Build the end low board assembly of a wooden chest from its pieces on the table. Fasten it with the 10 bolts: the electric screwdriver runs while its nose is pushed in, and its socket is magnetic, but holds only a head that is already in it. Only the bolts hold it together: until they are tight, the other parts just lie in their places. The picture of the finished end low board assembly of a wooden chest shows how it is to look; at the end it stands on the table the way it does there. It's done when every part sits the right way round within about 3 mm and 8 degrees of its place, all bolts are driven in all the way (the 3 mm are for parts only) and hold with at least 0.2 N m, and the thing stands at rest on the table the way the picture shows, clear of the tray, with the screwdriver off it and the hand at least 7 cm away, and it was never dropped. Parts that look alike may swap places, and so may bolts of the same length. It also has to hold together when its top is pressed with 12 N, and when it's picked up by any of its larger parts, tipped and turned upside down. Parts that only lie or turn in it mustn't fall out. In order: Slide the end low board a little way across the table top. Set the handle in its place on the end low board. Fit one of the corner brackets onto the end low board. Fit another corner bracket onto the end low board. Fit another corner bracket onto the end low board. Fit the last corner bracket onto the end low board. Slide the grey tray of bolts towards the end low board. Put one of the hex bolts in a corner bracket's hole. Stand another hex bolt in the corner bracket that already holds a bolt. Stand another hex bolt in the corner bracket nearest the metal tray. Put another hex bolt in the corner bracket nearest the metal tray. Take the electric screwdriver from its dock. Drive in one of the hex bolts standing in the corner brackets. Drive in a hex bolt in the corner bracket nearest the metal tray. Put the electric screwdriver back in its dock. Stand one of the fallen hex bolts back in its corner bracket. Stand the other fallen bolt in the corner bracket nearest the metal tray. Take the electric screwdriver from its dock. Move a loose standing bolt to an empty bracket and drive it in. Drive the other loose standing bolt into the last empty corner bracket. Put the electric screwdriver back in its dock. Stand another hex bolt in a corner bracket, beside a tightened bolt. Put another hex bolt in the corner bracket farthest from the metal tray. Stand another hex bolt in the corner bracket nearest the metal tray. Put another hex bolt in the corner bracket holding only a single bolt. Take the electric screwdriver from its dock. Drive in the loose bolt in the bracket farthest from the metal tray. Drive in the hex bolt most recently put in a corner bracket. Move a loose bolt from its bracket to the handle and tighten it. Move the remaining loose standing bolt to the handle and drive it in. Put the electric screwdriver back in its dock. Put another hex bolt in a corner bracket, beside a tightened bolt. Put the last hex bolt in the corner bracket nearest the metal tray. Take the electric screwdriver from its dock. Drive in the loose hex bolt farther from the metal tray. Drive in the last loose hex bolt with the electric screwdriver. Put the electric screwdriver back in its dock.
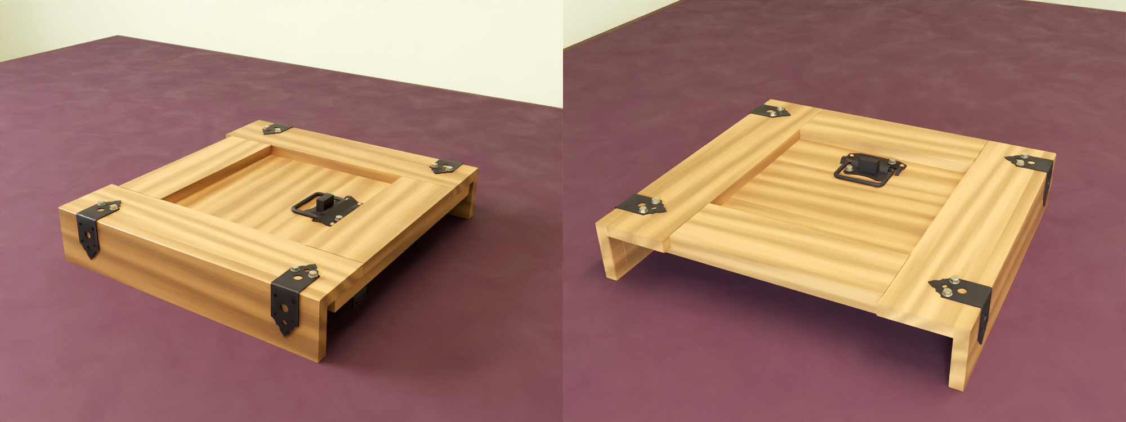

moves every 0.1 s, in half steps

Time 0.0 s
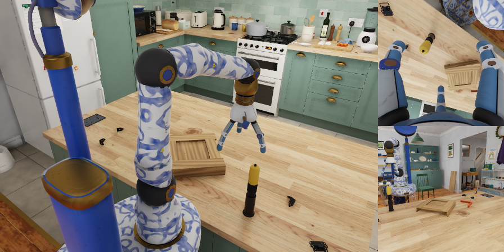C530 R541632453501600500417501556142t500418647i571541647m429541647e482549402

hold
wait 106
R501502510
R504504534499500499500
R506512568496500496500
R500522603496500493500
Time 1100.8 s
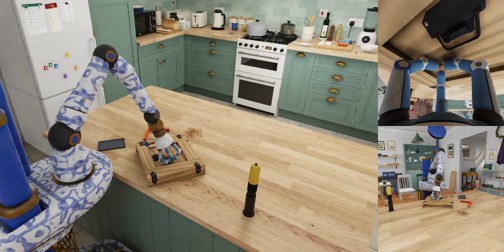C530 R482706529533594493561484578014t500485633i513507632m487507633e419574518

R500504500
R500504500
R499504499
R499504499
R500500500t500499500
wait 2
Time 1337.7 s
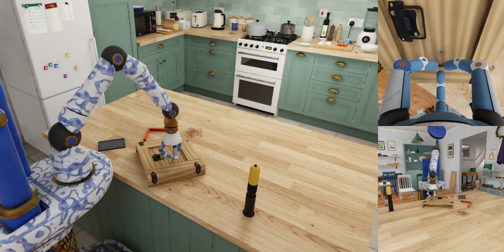C530 R485701521502600495599498486014t500485632i513508633m487507632e431573507

R495514515474496489500
R495514518471496489500i501500500m499501501
R495514518471494489500
R497512514474494489500
R498510510481496491500
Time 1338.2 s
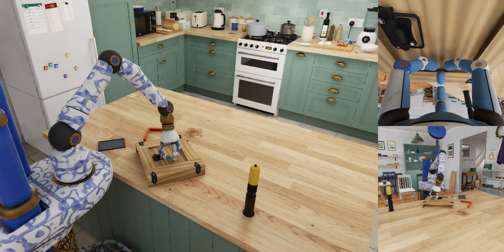C530 R484704524511595472599486492015t500485632i514508633m486508633e422581523

R500510506489498494500
R500512503
R499510501
R499506501
hold
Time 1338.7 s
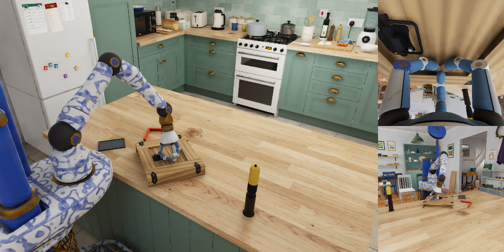C530 R484706525513594469598484494015t500485632i514508633m486508633e420584527

R500500500499500501500
hold
R500500500500500500500
hold
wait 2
R500502500
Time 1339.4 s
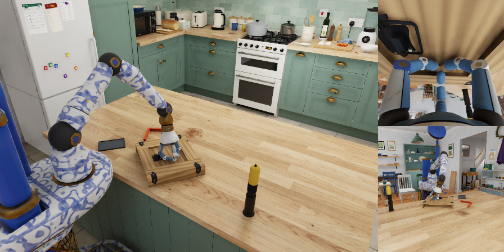C530 R484706525513594468599484494015t500485632i514508633m486508633e420585528

R500504500
R500504500
R500504500
R500504500
R499504499
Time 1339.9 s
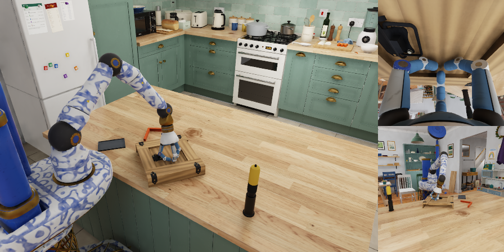C530 R484707525513594468599484494014t500485632i513508632m486508633e420585528

R500498500
R500498500t500499501
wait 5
R500502497t500505500i496498500m505497500
R500504497
Rt500505500i496498500
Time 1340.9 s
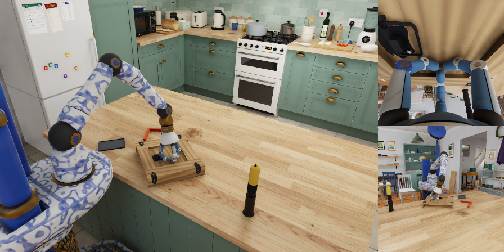C530 R484707525513594468599484494009t500488632i511507632m489506633e420585528

R500504500t500504500i496497500m505497499
Rt500504500i496497500m505497499
Rt500504501m505498500
Rt500500499i499499499m502499499
Rt500502497i496497496m504498496
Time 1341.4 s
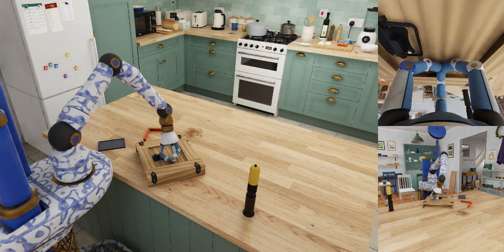C530 R484707525513594468599484494001t500492633i508505633m493504633e420585528

hold
hold
Rm503498499
hold
hold
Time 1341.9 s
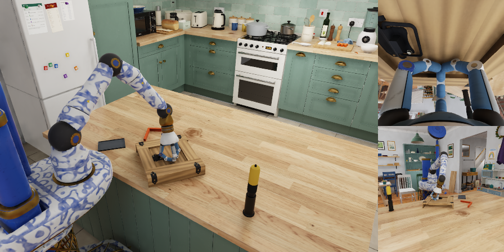C530 R484708525513594468599484494001t500491631i508505632m494503631e420586528

Rm502499499
Ri496497496
hold
Rm502499500
Ri496496496
hold
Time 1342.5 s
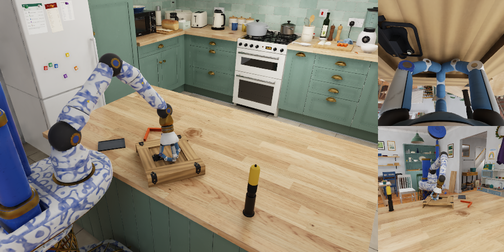C530 R484708525513594468599484494001t500491631i508505632m494503631e420586528

R500498500
R499492499
R500484497
R502480496503500500500i495497496
R503484492511502503500i496498497
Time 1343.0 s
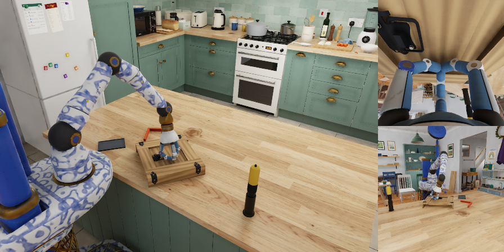C530 R484705524513594469599484493000t500491631i507504631m493504632e420583526

R505490487521504508500
R505496485528506512500
R506498483532508514500
R508498485531506513500
R505498487525504510500
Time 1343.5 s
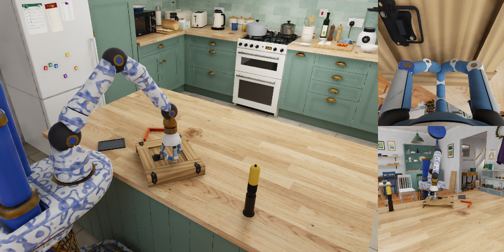C530 R485704522503600492599496486000t500491631i507504631m493504632e430576511

R505500490518504505500m503498498
R505504487508502503500
R505506487
R503504489501500501500
R502502490
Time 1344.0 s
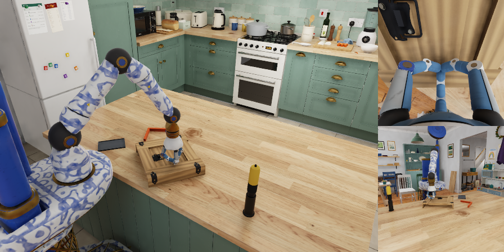C530 R486705519500600500599500484000t500491631i507504631m493503632e435575505

R502500493
hold
R500498500
R500494503
R497488506m502498498
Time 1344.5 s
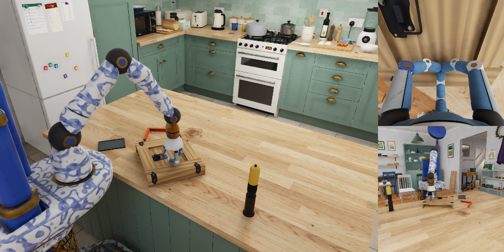C530 R486705519500600500599500484000t500491631i507504631m493503632e435574504

R487482515500498500500
R472478526501496501500
R453482541504490502500
R436492554507482505500
R425496563510478507500
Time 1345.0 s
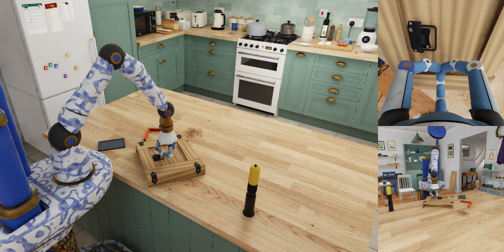C530 R479701526499600502599501490000t500491631i507504631m493503632e429570505

R421498568511476509500
R419498566512474508500m503498498
R420498563511474506500
R421496562511476506500
R422498563510478507500
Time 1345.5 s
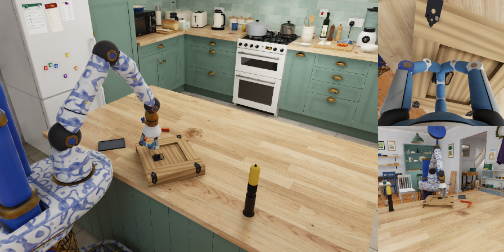C530 R455700547491599511599507515000t500491631i507504631m493503632e424568506

R436500554510480507500
R450500540508484506500
R469498523504490504500
hold
R499500501
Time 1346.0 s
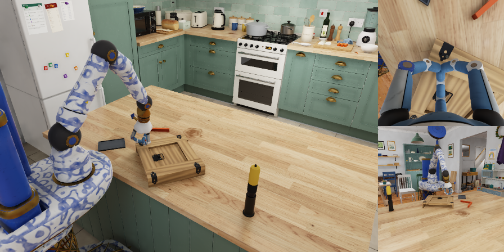C530 R443700556486598514596510528000t500491631i507504631m493503632e422568508

hold
Rt500503499i496499498
hold
hold
Ri496498497
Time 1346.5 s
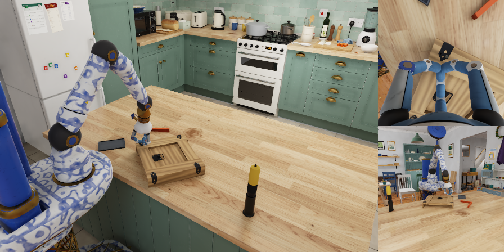C530 R443700556485598514596510528000t500492632i507504631m493503633e422568508

hold
hold
hold
hold
hold
hold
hold
hold
hold
Ri497497497
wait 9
Rt500503498
R499500501
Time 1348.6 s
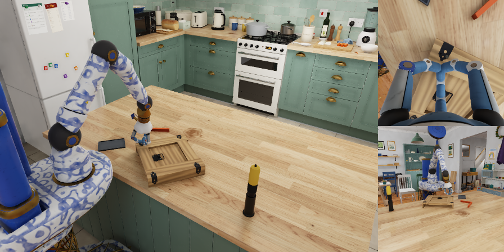C530 R443700556485598514596510528000t500492632i507504631m493503633e422568508

R494502505
R490504509
R488506511
R488506514i497498498
R490508512
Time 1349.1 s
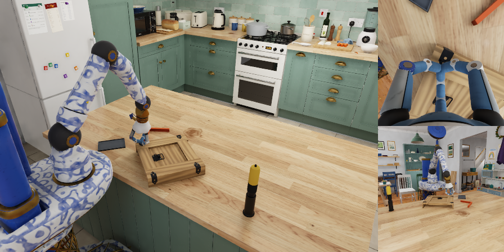C530 R440702559485598514596510528000t500492632i507504631m493503633e421569510

R490508509
R493508504
R496508501
hold
R500502500501500499500
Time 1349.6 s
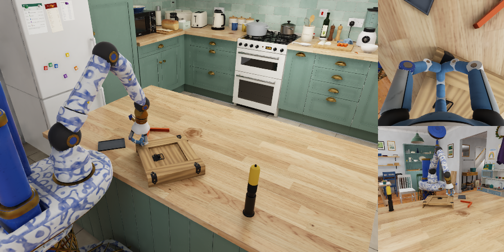C530 R439704560485598514596510528000t500492632i507504631m493503633e422570512

hold
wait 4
R499500501
hold
hold
R500502500
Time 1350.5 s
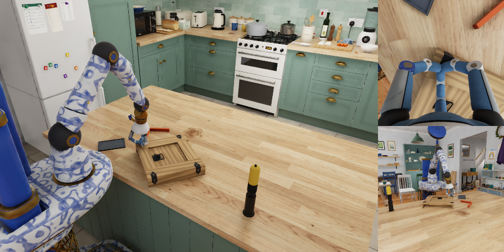C530 R439704560486598515596510528000t500492632i507504631m493503633e422570512

hold
hold
R500500500
R500502500
hold
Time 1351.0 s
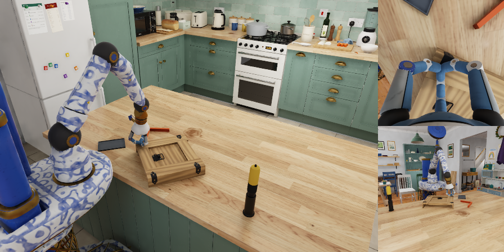C530 R439705560486598515596510528000t500492632i507504631m493503633e422571512

Rm504498497
R501502499
hold
R501502499
R500502497
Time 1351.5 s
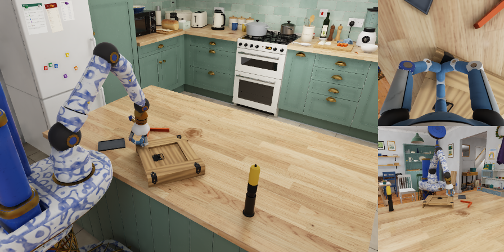C530 R439705560486598515596510528000t500492632i507504631m493503633e422571512

R500504497
R500498500i496499498
hold
hold
hold
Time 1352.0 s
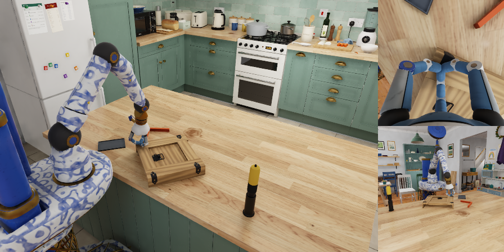C530 R439705560486598515596510528000t500492632i507505632m493504633e422571512

hold
Ri497498497
hold
R500500500
hold
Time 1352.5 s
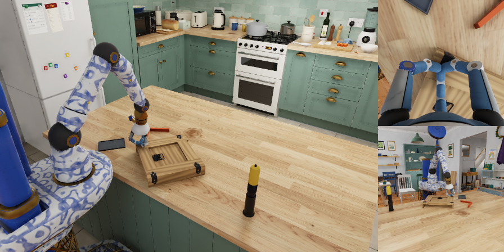C530 R439705560486598515596510528000t500492632i507505631m493504633e422571512

hold
R501502501
hold
Ri497498498
R500500500
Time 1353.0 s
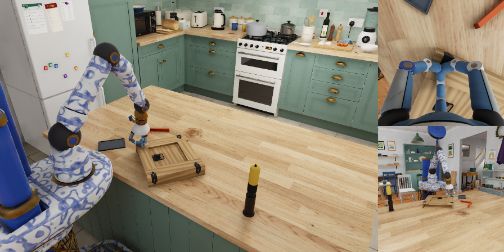C530 R439705560486598515596510528000t500492632i507505631m493503633e422571512

R499500501
R497502500
R499502499
hold
R500502497
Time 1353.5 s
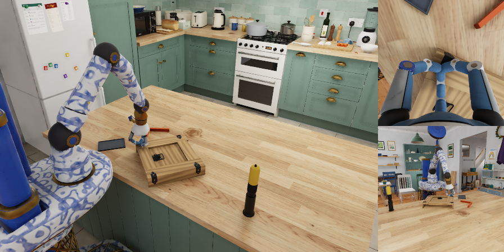C530 R438705560486598515596510528000t500492631i507505631m493504632e422571512

hold
R501500499
hold
hold
R500500500
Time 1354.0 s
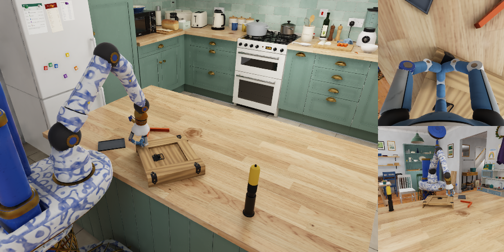C530 R439705560486598515596510528000t500492631i507505632m493504632e422571512

hold
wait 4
Rt500501499i498498499m502499499
Rt500501500i499500500m501500500
Rt500499500i501500500m499500500
Rt500498500i502501500m498501500
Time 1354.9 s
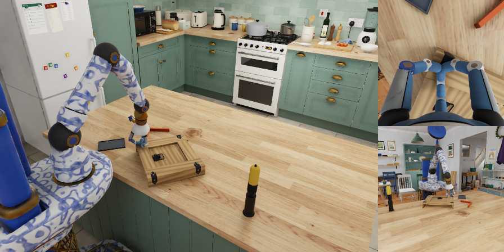C530 R439705560486598515596510528001t500492632i507505632m493504633e422571512

Rt500497500i503502500m497501500
Rt500496500i503502500m496502500
Rt500496500i503502500m496503500
Rt500497501i503501501
Rt500498501
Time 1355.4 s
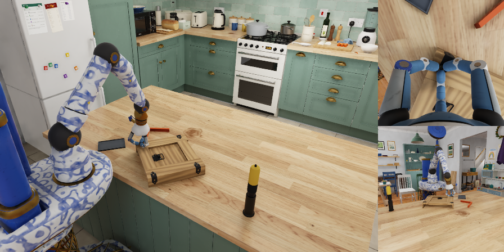C530 R439706560486598515596510528011t500487632i512507632m489507632e422571512

hold
hold
Rm499501501
R501498501
R501490501
